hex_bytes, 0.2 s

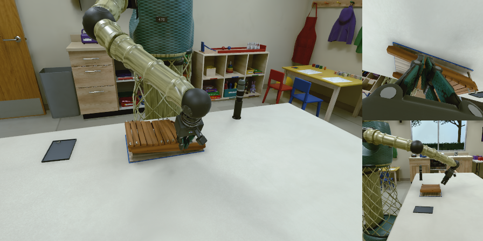R 14 434 694, -14 86 49, -95 3 -33, 6. Base. Camera 517, 1 45 89, 100 -2 0

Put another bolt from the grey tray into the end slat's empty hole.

7BD7F7838800800800FEE800800800
